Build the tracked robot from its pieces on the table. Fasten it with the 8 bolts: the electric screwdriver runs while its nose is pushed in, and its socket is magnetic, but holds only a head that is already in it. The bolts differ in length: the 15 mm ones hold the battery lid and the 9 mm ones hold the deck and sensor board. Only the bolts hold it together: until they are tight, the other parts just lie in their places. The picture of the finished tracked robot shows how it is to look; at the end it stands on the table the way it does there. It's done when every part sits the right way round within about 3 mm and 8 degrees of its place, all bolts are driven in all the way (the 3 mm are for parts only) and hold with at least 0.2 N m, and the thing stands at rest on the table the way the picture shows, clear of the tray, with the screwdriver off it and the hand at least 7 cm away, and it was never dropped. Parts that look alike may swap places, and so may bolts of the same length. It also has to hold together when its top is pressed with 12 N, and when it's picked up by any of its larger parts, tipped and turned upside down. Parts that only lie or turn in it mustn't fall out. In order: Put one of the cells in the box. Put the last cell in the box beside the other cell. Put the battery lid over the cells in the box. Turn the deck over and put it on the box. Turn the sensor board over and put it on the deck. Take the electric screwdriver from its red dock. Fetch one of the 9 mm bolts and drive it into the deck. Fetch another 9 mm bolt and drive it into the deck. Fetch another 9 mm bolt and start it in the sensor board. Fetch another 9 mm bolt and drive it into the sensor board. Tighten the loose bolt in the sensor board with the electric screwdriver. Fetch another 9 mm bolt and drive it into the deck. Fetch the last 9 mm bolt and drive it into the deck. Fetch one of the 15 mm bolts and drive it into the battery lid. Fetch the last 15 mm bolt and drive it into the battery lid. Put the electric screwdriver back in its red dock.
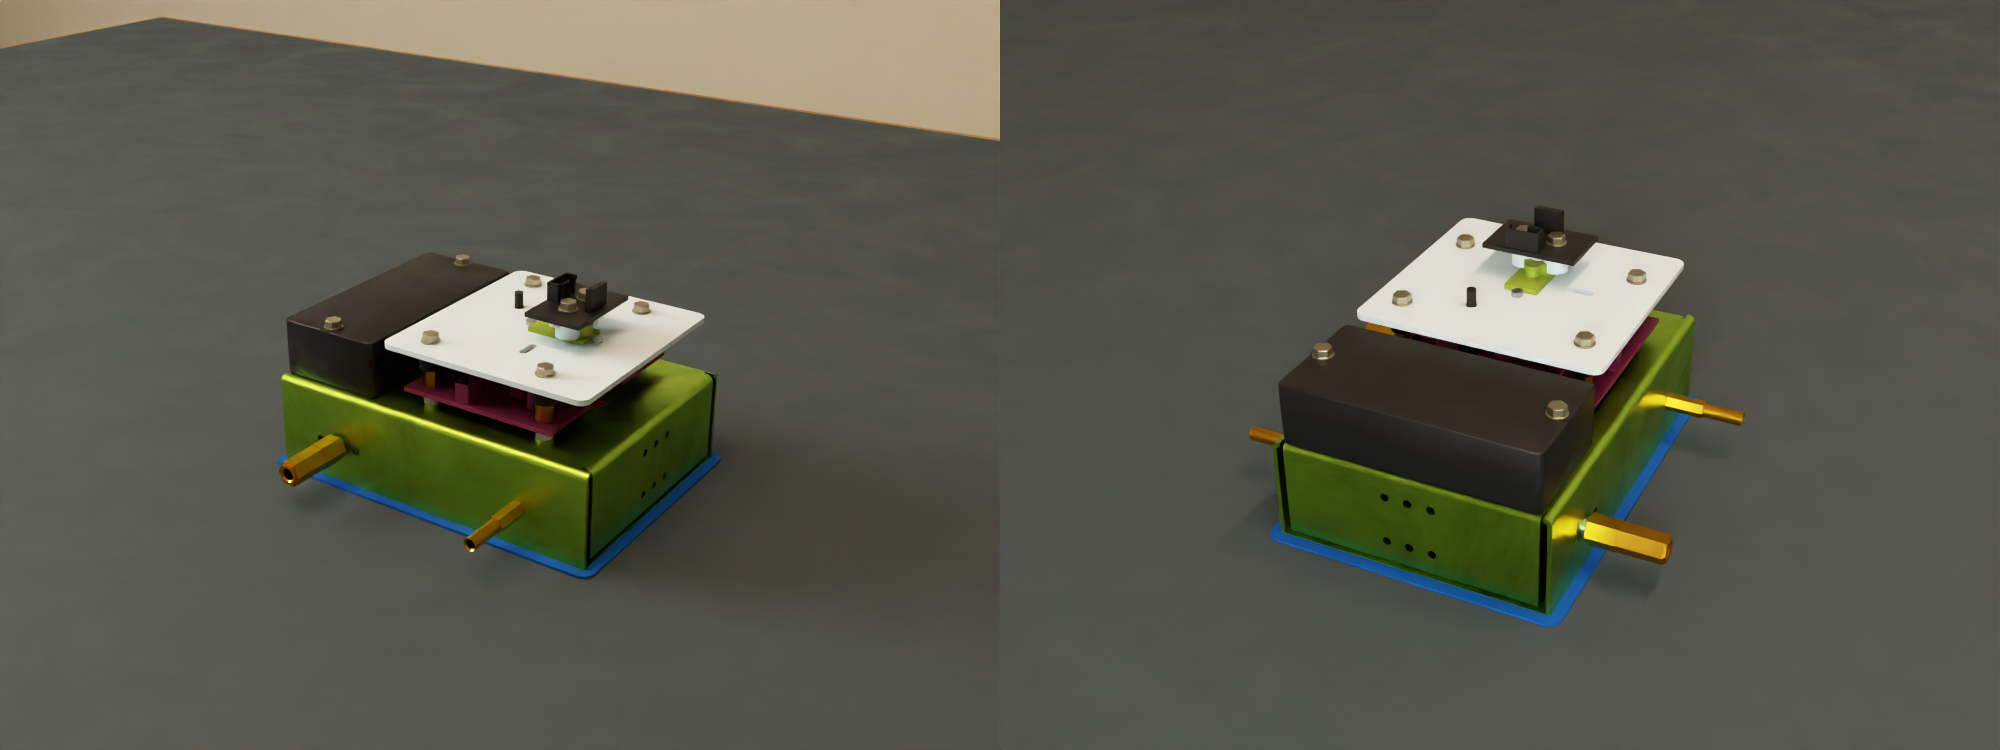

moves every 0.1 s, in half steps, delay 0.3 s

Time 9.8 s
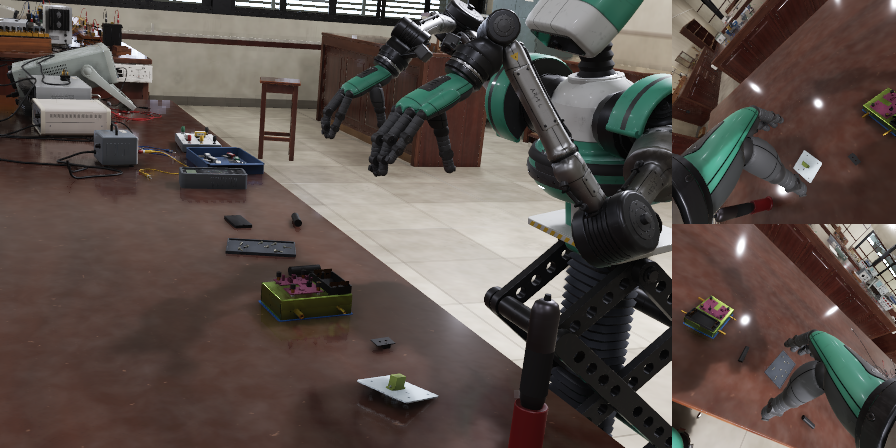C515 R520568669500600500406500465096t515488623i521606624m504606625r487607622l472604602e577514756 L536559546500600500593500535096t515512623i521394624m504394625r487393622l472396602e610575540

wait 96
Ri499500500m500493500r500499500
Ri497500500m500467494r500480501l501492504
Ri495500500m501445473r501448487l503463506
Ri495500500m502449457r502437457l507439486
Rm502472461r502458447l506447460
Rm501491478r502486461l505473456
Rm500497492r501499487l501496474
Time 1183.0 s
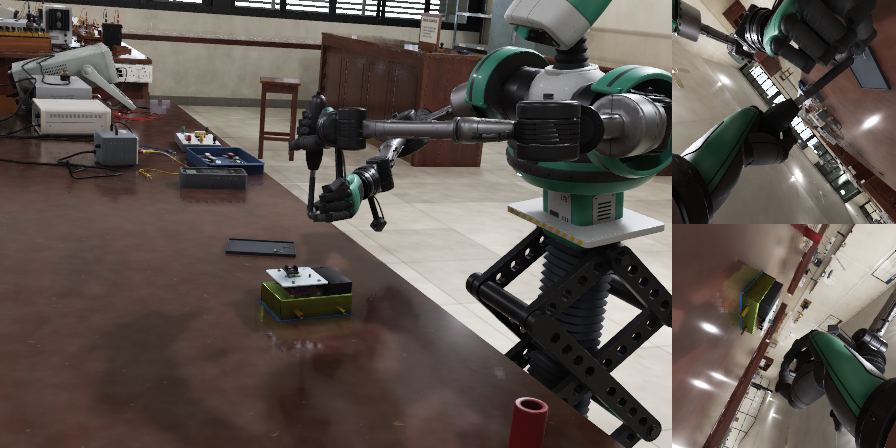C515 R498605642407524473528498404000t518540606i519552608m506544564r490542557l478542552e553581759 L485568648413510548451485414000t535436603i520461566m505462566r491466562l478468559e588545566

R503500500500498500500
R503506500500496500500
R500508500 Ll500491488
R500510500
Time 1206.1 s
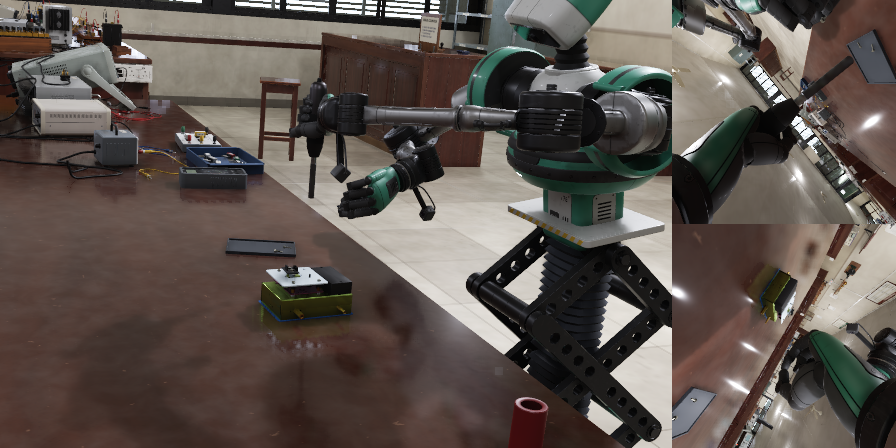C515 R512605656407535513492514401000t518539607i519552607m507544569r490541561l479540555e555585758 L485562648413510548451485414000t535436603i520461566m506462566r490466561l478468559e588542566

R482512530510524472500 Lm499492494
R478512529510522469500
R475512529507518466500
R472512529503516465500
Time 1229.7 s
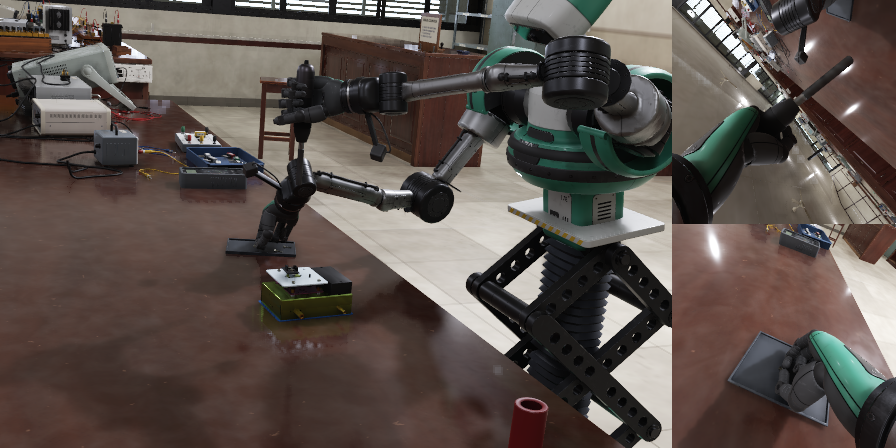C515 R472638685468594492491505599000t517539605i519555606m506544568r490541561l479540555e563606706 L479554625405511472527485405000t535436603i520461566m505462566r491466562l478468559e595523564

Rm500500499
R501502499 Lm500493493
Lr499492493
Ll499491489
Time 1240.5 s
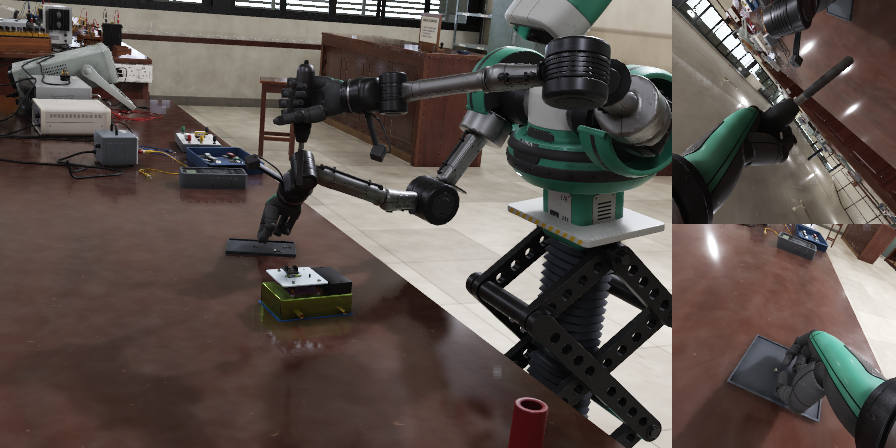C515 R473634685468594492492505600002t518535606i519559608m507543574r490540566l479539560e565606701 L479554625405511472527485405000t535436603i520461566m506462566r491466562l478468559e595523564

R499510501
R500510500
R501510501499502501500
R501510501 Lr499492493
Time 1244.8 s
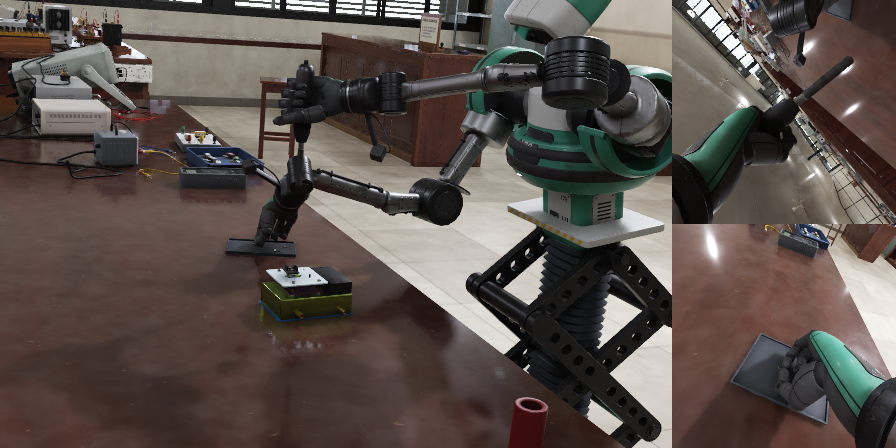C515 R472636685467594492492506600000t518540606i519554607m507544567r490541560l479540554e567606697 L479554625405511472527485405000t535436603i520461566m506462566r490466562l477468559e595523564

hold
R500498500
hold
Lr499492493
hold
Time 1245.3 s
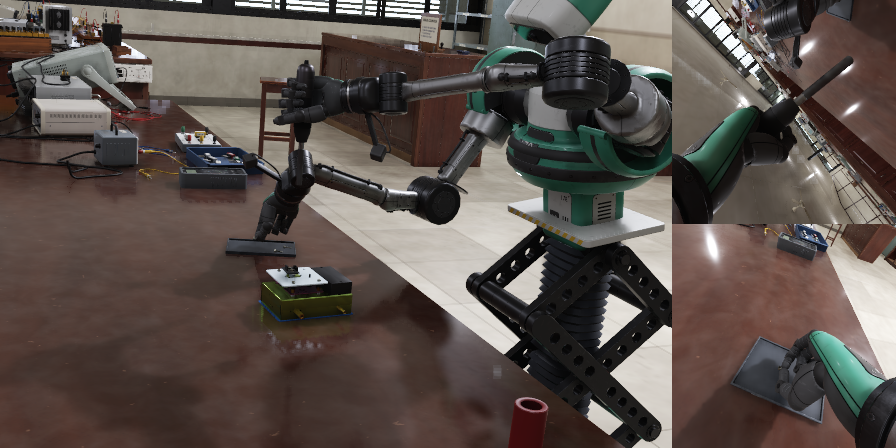C515 R472633685467594492492506600000t518540606i519554607m507544567r490541560l479540554e566606699 L479554625405511472527485405000t535436603i520461566m506462566r491466562l478468559e595523564

hold
hold
hold
Lr498493493
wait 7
Lr499492492
hold
Lr500492493
hold
hold
hold
hold
Lm499493493
hold
hold
hold
Li500494491
Lr499492493
hold
Lm500492494
hold
hold
hold
hold
Lr498492493
hold
Li501494492
hold
hold
Lr499492493
Li500494492
hold
hold
Lm500492494
hold
Lr500492493
hold
hold
Ll501490489
hold
hold
Ll500491489
hold
Lr499492493l499491489
hold
hold
hold
Lr498492493
hold
hold
R501488501e493498510 L497496511m500493493
R501474501e485496519 L491494525
R506460503499498501500 L484490548
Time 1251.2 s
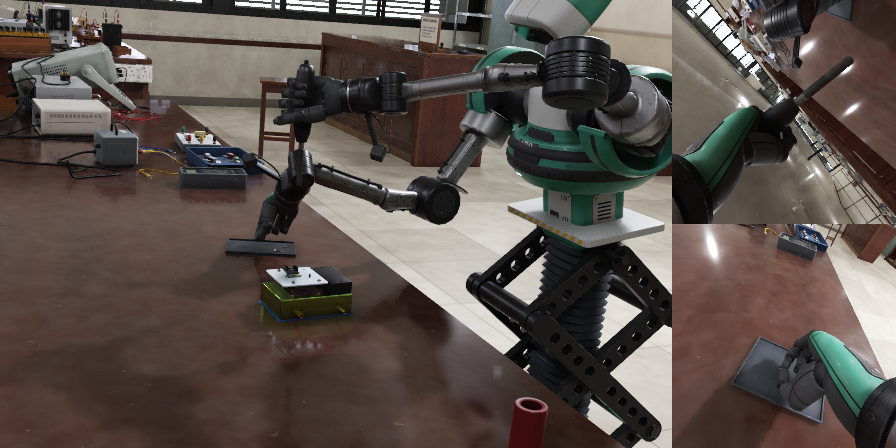C515 R472633685467594492492506600000t518540606i519554607m507544567r490541560l479540554e566606699 L479554625405511472527485405000t535436603i520461566m506462566r490466562l478468559e595523564

R514454503498494504500 L476486568r499492493
R532452503497488508500 L473482580
R552452503497482514500e544534536 L471482581
R561456504497478517500 L478488570
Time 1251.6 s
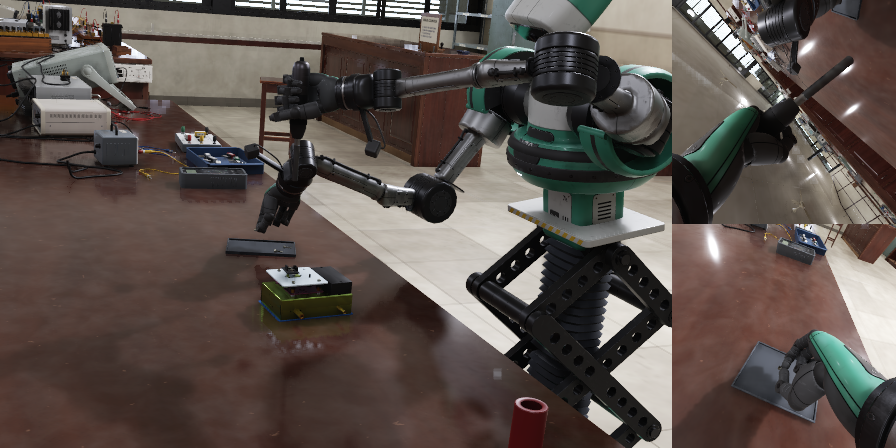C515 R473627685467594491491506599000t518540606i519554607m507544567r490541560l479540554e564605701 L476553632405511472526485405000t535436603i520461566m506462566r490466562l478468559e591522568

R557460502495476518500 L484500553m500492494
R547466498494474517500 L492512529r500492493
R540472493497474517500 L498522510
R530474491497476517500e532514547 L500516500i500494493
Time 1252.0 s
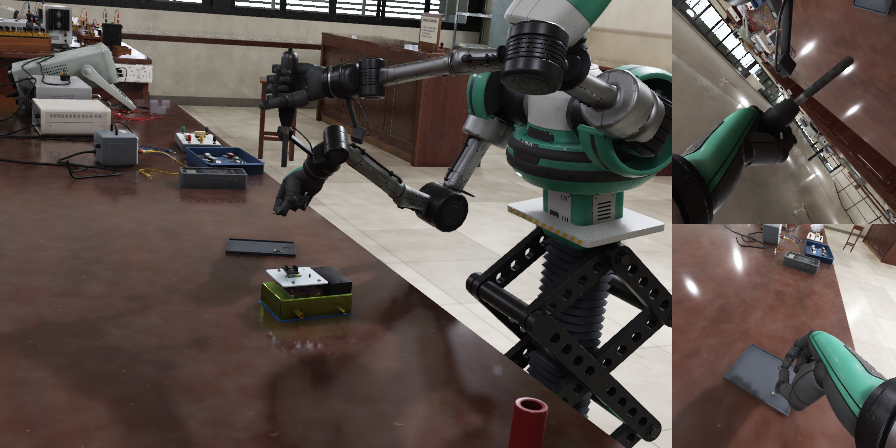C515 R484616686457589482475507596000t518540606i519554607m507544567r490541560l479540554e575613709 L470550648405511471527485405000t535436603i520461566m506462566r490466562l478468559e582520583

R523476490495476518500
R519476488495476518500e527506546 L501498501
R517478487494476517500
R515480486492476518500
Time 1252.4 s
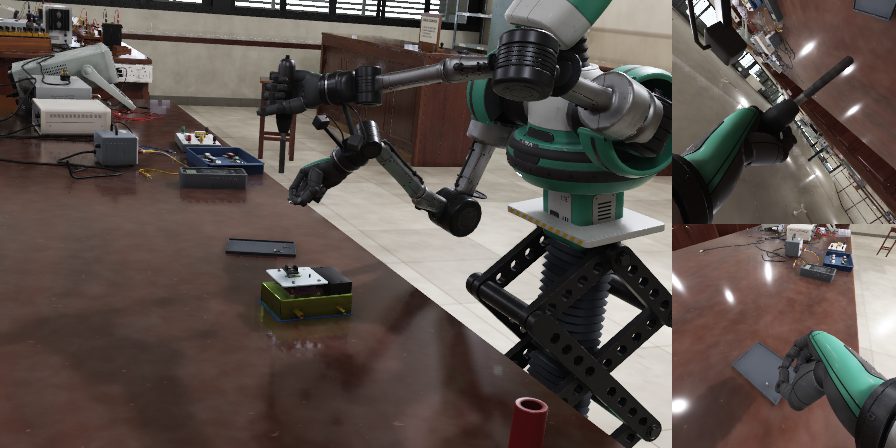C515 R491610683451582471456505590000t518540606i519553607m507544567r490541560l479540554e583616718 L469554650405511472527485405000t535436603i520461566m506462566r491466562l478468559e580523583

R510482485492474518500
R508484488491474517500 L501498499m499492494r499492493
R506486489487476512500
R506488492483478511500
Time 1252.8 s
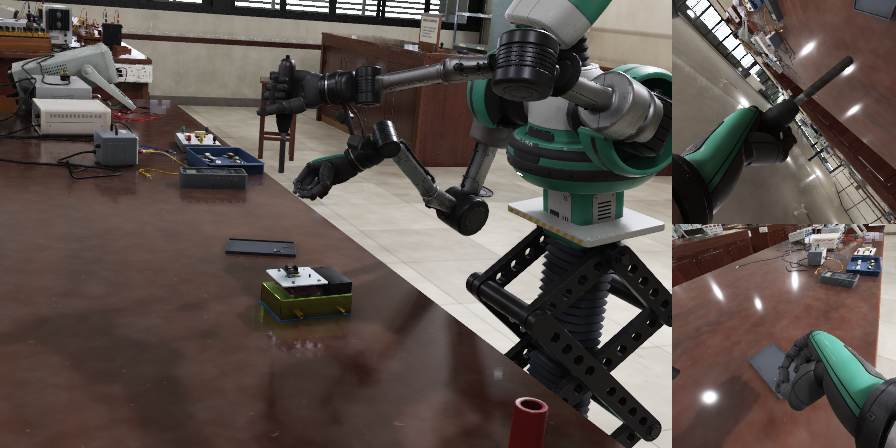C515 R494606680447574458440503580000t518540606i519553607m507544567r490541560l479540554e589617727 L469554650405511472527485405000t535436603i520461566m506462566r491466562l478468559e580523583

R505488493480478511500
R504490496480478508500
R504492496479478506500 Lr498493492
R503492494479478506500e518492537 Li500494492
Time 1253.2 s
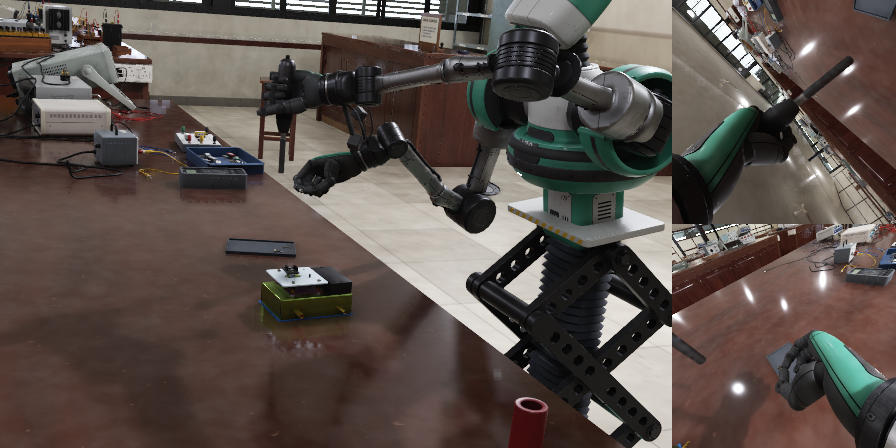C515 R495603677449565444429505570000t518540606i519553607m507544567r490541560l479540554e593617732 L469554650405511472527485405000t535436603i520461566m505462566r491466562l478468559e580523583

R500492494477480508500 Lm500493493
R500492494477480508500
R502494493479478506500 Li501494492l499491488
R500494492479478506500i500499500 Lr499492493
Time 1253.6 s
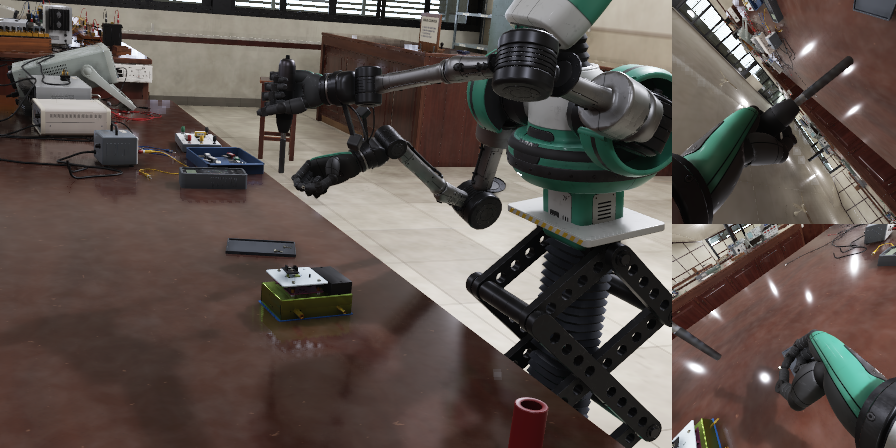C515 R495601675458551425417512555000t518540606i519553607m507544567r490541560l479540554e598615740 L469554650405511472527485405000t535436603i520461566m505462566r490466562l478468559e580523583

R497494491479478506500
R496494490479478506500
R495496491479480506500 Lr500492493
R495496491479480506500t500502500
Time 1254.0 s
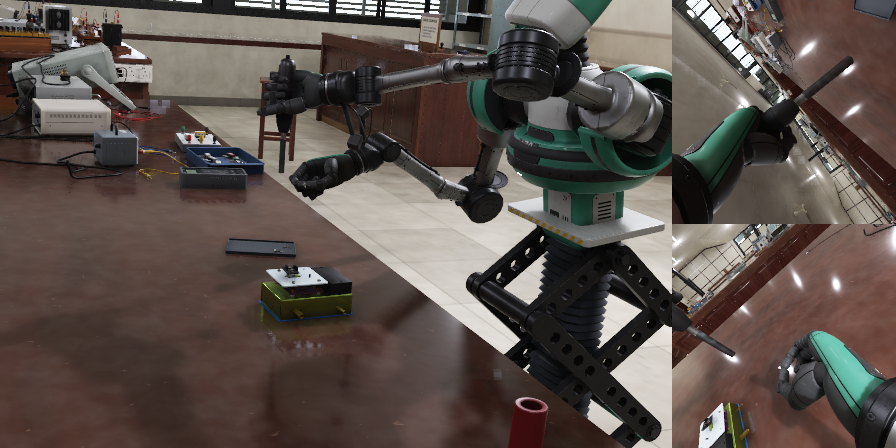C515 R496599673467538413410515540000t518540606i519553607m507544567r490541560l479540554e600614746 L469554650405511472527485405000t535436603i520461566m505462566r490466562l477468559e580523583

R493496490477478508500 Lm500492494
R492496488477478508500i500498499 Li500494492l500491489
R491498487479478506500
R491498484480480505500e434432567
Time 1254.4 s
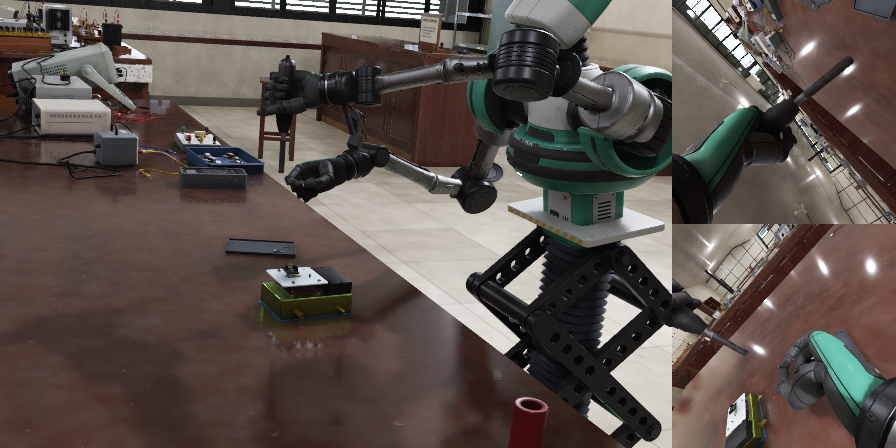C515 R495598670480522405404515523000t518540606i519553607m507544567r490541560l479540554e597610754 L469554650405511472527485405000t535436603i520461566m505462566r491466562l477468559e580523583

R483502491484486504500t500502499e446452539 Lr499492493
R480506496487488504500e497532462
R485504490483482505500e517572416
R485500481479478506500
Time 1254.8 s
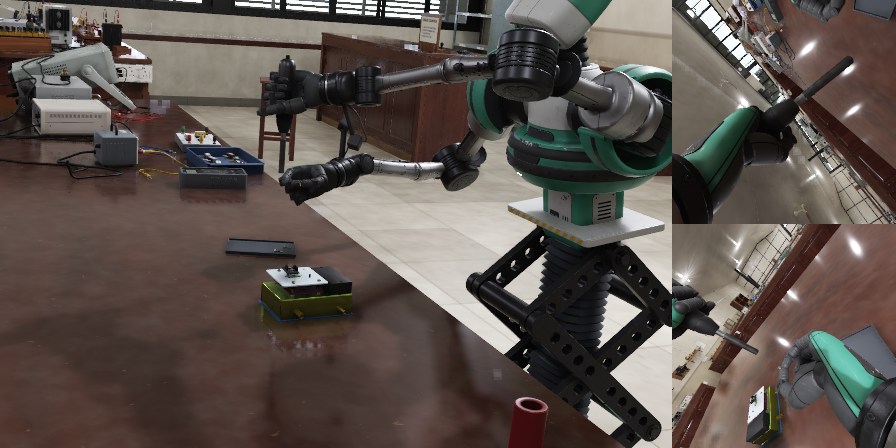C515 R493597667494507400401513507000t518540606i519553607m507544567r490541560l479540554e587599766 L469554650405511472527485405000t535436603i520461566m506462566r491466562l478468559e580523583

R478498479478478509500
R475504479480480508500 Ll500491488
R474506478479480506500
R474504475479480506500
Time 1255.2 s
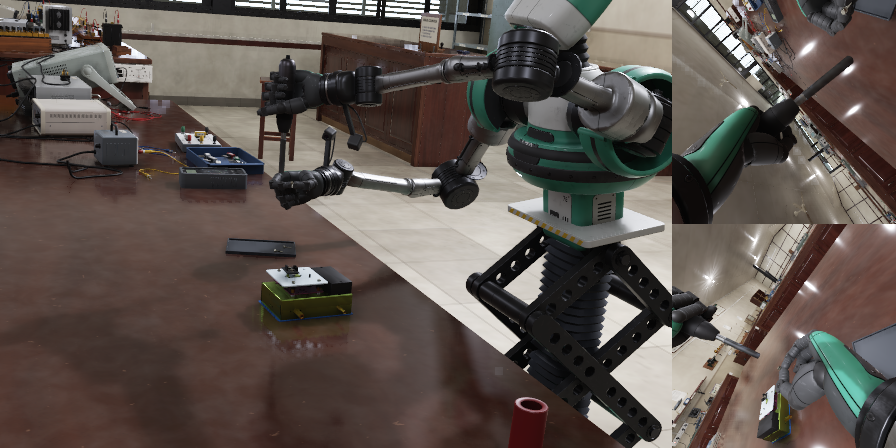C515 R489597665507493400401510492000t518541606i519553607m507544567r490541560l479540554e586608754 L469554650405511472527485405000t535436603i520461566m506462566r491466562l478468559e580523583

R481494471483484505500
R493484466490488504500
R501480469
R507482475 Lr498492493
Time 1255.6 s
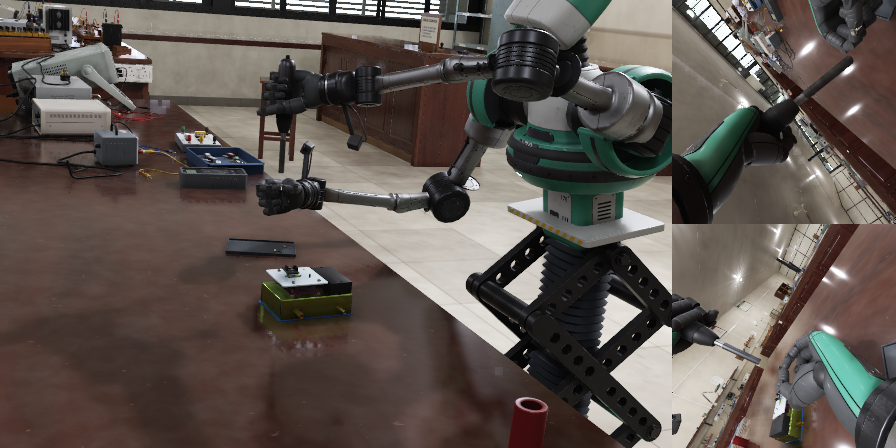C515 R484597659523478405403502476000t518541606i519553607m507544567r490541560l479540554e577612735 L469554650405511472527485405000t535436603i520461566m506462566r491466562l478468559e580523583

R506488483
hold
R500498500
Lr499492493
